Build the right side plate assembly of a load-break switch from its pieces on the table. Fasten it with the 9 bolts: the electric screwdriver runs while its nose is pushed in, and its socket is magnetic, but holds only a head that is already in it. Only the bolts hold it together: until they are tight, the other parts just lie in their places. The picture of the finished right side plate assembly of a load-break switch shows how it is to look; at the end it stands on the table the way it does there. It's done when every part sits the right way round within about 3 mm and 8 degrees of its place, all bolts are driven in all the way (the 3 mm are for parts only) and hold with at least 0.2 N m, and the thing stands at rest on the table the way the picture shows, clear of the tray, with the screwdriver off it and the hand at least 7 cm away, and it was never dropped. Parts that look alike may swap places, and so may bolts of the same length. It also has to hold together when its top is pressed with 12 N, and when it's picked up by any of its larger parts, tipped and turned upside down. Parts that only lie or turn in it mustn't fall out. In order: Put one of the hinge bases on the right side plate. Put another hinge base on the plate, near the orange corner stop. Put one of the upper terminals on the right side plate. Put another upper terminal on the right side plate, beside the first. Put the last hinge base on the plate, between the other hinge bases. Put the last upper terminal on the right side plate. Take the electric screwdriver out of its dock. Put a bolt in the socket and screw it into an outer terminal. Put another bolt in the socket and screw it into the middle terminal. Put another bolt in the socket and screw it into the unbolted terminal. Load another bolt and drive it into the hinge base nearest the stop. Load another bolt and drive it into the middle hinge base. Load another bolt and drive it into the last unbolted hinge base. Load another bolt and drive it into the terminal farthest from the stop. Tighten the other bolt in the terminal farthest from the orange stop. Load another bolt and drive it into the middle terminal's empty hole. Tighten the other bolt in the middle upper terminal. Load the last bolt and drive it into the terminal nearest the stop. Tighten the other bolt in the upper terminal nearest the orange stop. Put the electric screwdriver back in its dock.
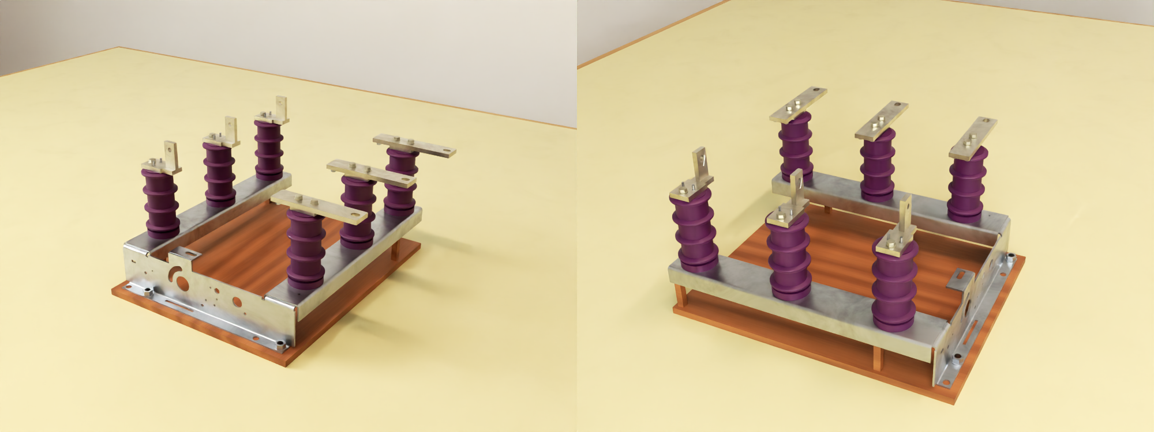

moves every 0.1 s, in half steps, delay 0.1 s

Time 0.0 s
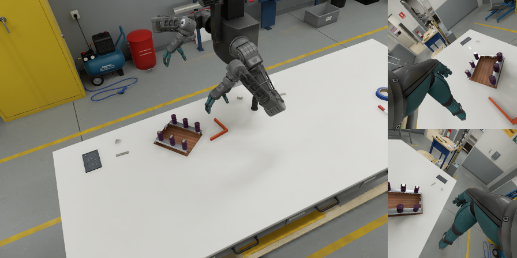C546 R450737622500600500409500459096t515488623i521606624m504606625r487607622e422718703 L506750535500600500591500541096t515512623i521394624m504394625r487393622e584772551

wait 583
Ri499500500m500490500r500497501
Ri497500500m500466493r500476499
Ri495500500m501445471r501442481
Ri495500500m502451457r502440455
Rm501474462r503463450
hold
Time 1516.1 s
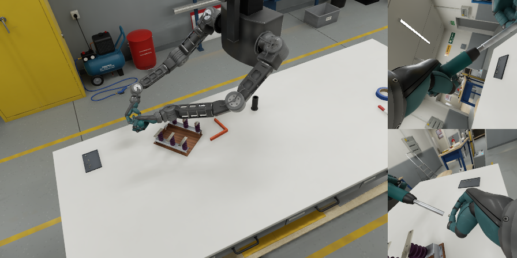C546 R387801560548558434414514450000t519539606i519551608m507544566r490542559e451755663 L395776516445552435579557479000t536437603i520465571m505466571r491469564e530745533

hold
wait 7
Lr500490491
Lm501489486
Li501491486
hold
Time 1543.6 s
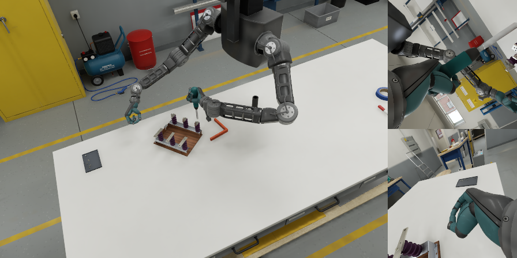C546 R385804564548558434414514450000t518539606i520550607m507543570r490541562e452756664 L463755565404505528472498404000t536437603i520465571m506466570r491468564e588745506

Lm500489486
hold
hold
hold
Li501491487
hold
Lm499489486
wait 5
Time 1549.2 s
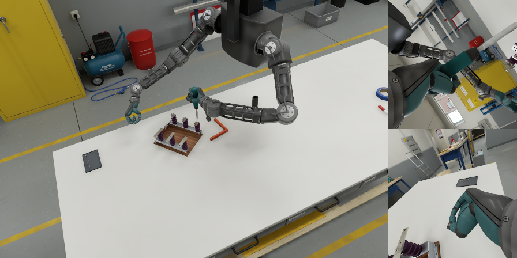C546 R385804564548558434414514450000t518539606i520550607m507543570r490541562e452756664 L463755565404505528472498404000t536437603i519465571m505466570r491468564e588745506

L500502498
L499506496
L499510494
L499510494
L499510496
L500508498i502491486
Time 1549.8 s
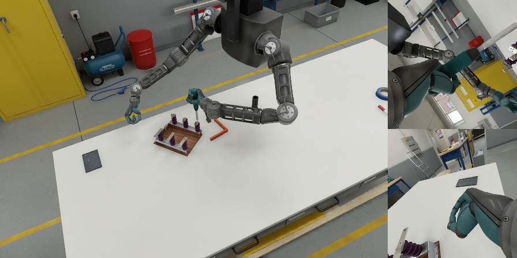C546 R385804564548558434414514450000t518539606i520550607m507543570r490541562e452756664 L462757564404505528472499404000t536437603i519465571m505466570r491468564e588746507

hold
L498502500
L496502501
hold
L500498500m500489487
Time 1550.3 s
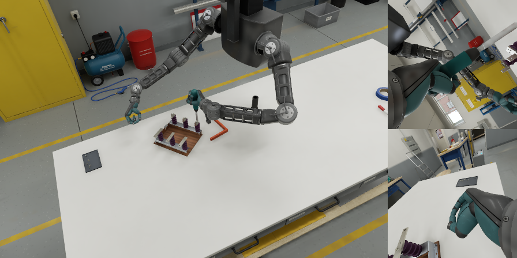C546 R385804564548558434414514450000t518539606i520550607m507543570r490541562e452756664 L462758564404505528472498404000t536437603i520465571m505466570r491468564e587747507

L502498500
L504500499
L503500497
hold
L497498497
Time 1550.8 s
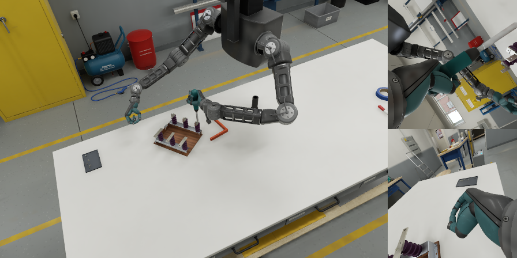C546 R385804564548558434414514450000t518539606i520550607m507543570r490541562e452756664 L463759564404505528472498404000t536437603i520465571m505466570r491468564e588747507

L496500499
L497500503
L501500504
L503498503
hold
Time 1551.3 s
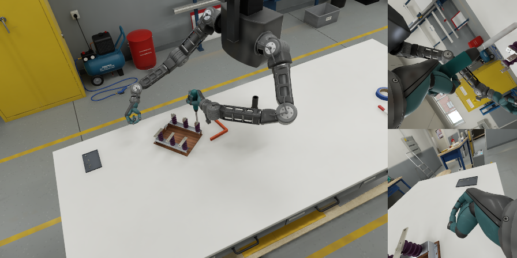C546 R385804564548558434414514450000t518539606i520550607m507543570r490541562e452756664 L462759564404505528472498404000t536437603i520465571m505466570r491468564e587747507

L500500498
L499500494r499491490
L499498494
hold
L500500502
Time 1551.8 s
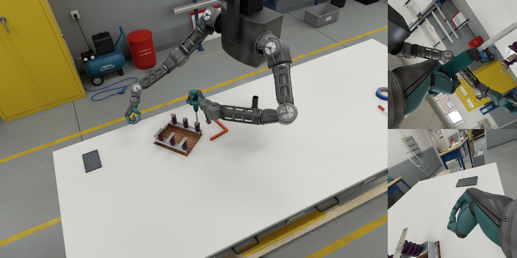C546 R385804564548558434414514450000t518539606i520550607m507543570r490541562e452756664 L462759563404505528472498404000t536437603i520465571m505466570r491469563e588747507

L501500504r499490491
L501500506
L499500502
L496500499
L495498497m501489486
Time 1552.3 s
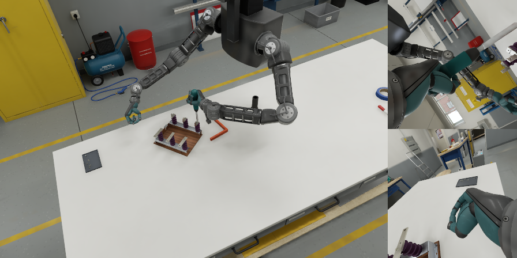C546 R385804564548558434414514450000t518539606i520550607m507543570r490541562e452756664 L462759564404505528472498404000t536437603i520465571m505466570r491468564e588747507

L499498496
L501498498
hold
L502500500
Lm500489486
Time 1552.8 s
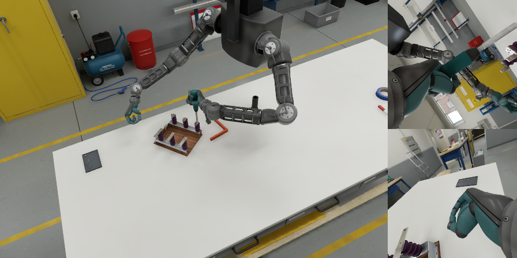C546 R385804564548558434414514450000t518539606i520550607m507543570r490541562e452756664 L462759564404505528472499404000t536437603i520465571m506466570r491468563e587747507

hold
hold
Lm499489487
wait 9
Lr499490492
hold
hold
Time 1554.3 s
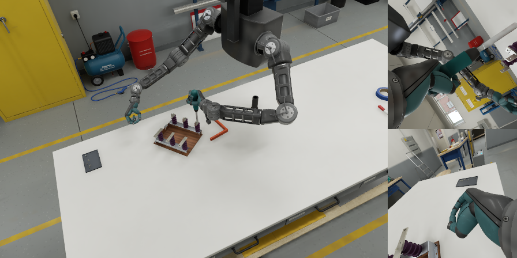C546 R385804564548558434414514450000t518539606i520550607m507543570r490541562e452756664 L462759564404505528472499404000t536437603i520465571m505466570r491468564e588747507

Lr499490491
Lm500489486
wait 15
Lr500490491
hold
hold
hold
hold
hold
hold
hold
Lm501489486r499491490
hold
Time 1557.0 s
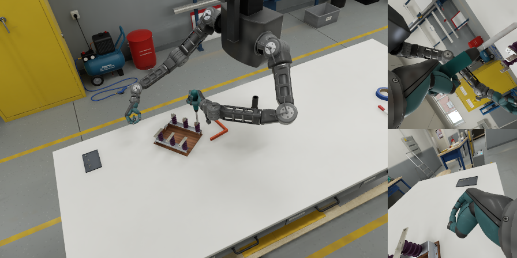C546 R385804564548558434414514450000t518539606i520550607m507543570r490541562e452756664 L462759564404505528472498404000t536437603i520465571m505466570r491468564e588747507

hold
hold
Li501491487m500489487r499490491
hold
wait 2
Lm499489486
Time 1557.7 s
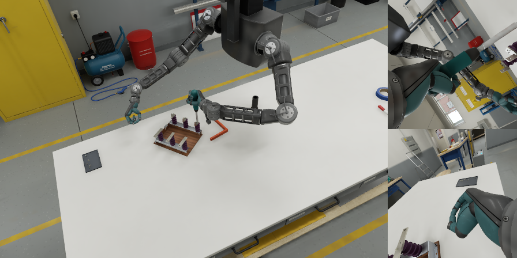C546 R385804564548558434414514450000t518539606i520550607m507543570r490541562e452756664 L462759564404505528472498404000t536437603i519464571m506466570r491468564e588747507

hold
hold
hold
Li502491486
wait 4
L500500500
L500502500
L500504500
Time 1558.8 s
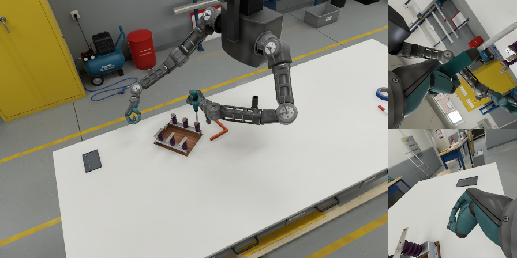C546 R385804564548558434414514450000t518539606i520550607m507543570r490541562e452756664 L462759564404505528472498404000t536437603i520464571m505466570r491468564e588747507

L500504500
L500504500
Lm500489487
L500502500
hold
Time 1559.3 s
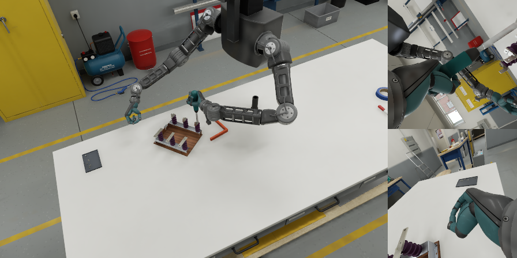C546 R385804564548558434414514450000t518539606i520550607m507543570r490541562e452756664 L462760564404505528472498404000t536437603i520464571m505466570r491468564e588748508

L500502500
hold
L500498500r499490492
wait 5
Lr499490491
hold
Lm500489486
hold
hold
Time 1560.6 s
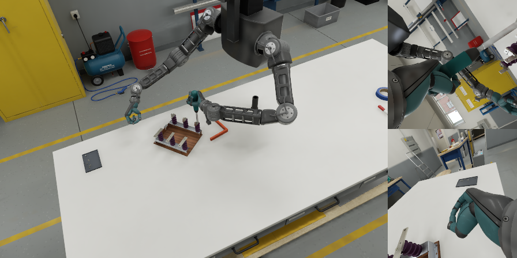C546 R385804564548558434414514450000t518539606i520550607m507543570r490541562e452756664 L462760564404505528472499404000t536437603i520464571m505466571r491468564e588748508

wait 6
Lr499491490
L500500500
hold
hold
hold
hold
hold
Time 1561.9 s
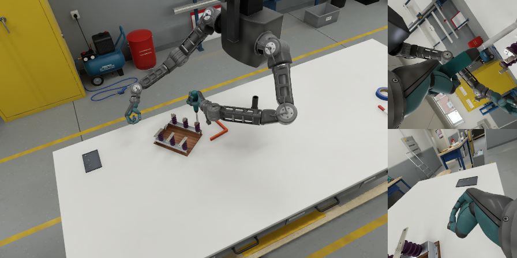C546 R385804564548558434414514450000t518539606i520550607m507543570r490541562e452756664 L462760564404505528472499404000t536437603i519465571m505466570r491468564e588748508

Lr499490491
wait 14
Li501492485
hold
Lr500490491
hold
hold
hold
hold
hold
Li502491486
Lr499490491
hold
hold
hold
hold
hold
hold
hold
hold
hold
hold
hold
Lr499490492
hold
hold
hold
hold
hold
L498500500
Lr499490491
L500500498
L501500498
L502500500
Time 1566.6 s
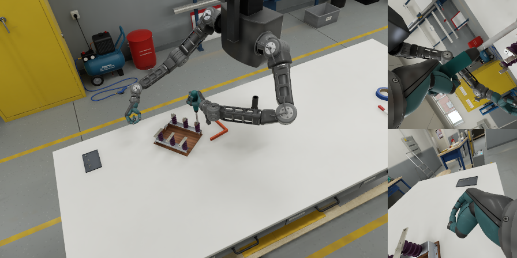C546 R385804564548558434414514450000t518539606i520550607m507543570r490541562e452756664 L462760564404505528472499404000t536437603i520465571m506466570r491468564e588748508

L503500503
L499500504
L497500503
L496500499
L497500497
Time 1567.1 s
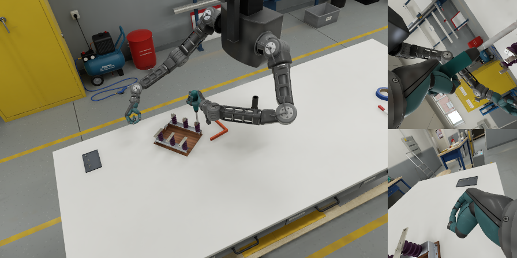C546 R385804564548558434414514450000t518539606i520550607m507543570r490541562e452756664 L462760564404505528472498404000t536437603i520465571m505466570r491468564e587748508

L499500494
L502500493
L505500497
L504500501
L503500503
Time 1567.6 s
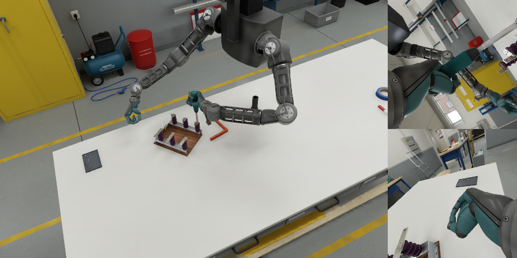C546 R385804564548558434414514450000t518539606i520550607m507543570r490541562e452756664 L462760563404505527472499404000t536437603i520465571m505466570r491468564e588747507

L501500506
L499500504
L497500503
L496500501
hold
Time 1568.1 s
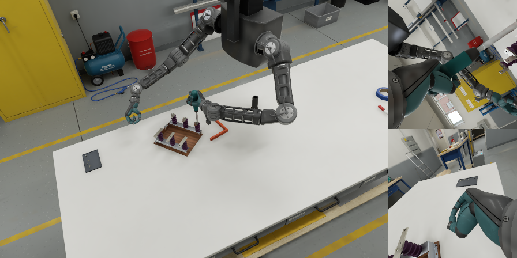C546 R385804564548558434414514450000t518539606i520550607m507543570r490541562e452756664 L462760564404505528472498404000t536437603i520465571m505466570r491468564e587748508

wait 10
Lr499491490
hold
hold
hold
hold
Lr499490491
hold
hold
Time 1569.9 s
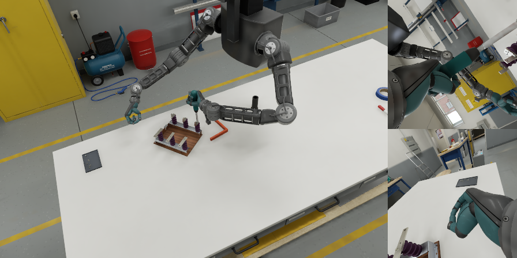C546 R385804564548558434414514450000t518539606i520550607m507543570r490541562e452756664 L462760564404505528472498404000t536437603i520465571m505466570r491468563e587747507

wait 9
Lr500490491
hold
hold
hold
hold
hold
hold
L501500498r499490491
hold
L503500495
L503500495
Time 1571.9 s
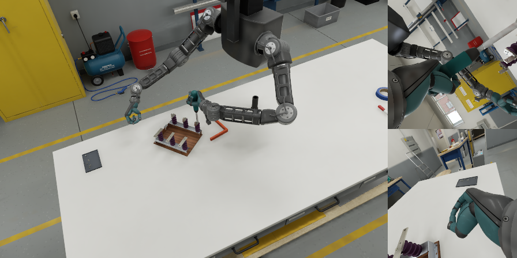C546 R385804564548558434414514450000t518539606i520550607m507543570r490541562e452756664 L462760564404505528472498404000t536437603i520465571m506466570r491468564e587747507

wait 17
Lr498490491
hold
hold
Lr499490491
hold
hold
hold
hold
hold
hold
Lr500490491
hold
hold
hold
hold
hold
hold
hold
hold
hold
hold
hold
hold
L499500502
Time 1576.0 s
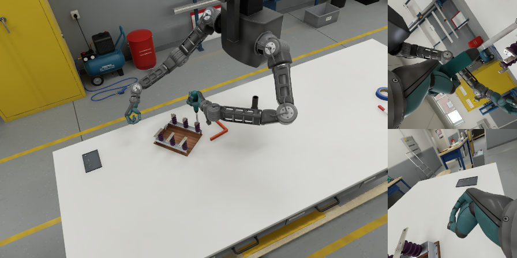C546 R385804564548558434414514450000t518539606i520550607m507543570r490541562e452756664 L462760563404505527472499404000t536437603i520465571m505466570r491468564e588748508

Lr499490491
L497500505
L497498505
hold
hold
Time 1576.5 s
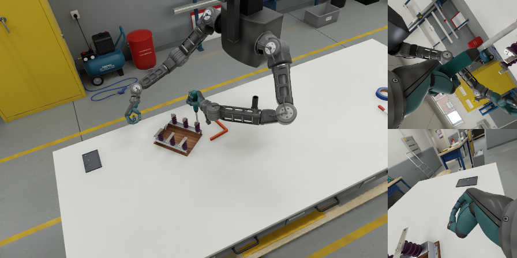C546 R385804564548558434414514450000t518539606i520550607m507543570r490541562e452756664 L462760564404505528472498404000t536437603i520465571m505466570r491468564e587748507

hold
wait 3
Li501491486
hold
hold
hold
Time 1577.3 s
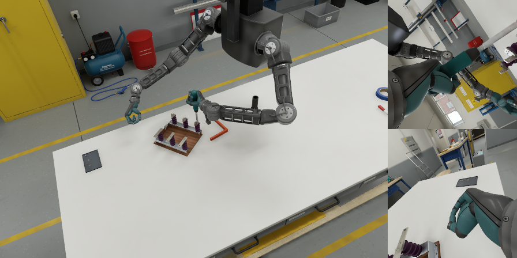C546 R385804564548558434414514450000t518539606i520550607m507543570r490541562e452756664 L462760564404505528472498404000t536437603i519465571m505466570r491468564e587748508

hold
hold
hold
Li502491486
hold
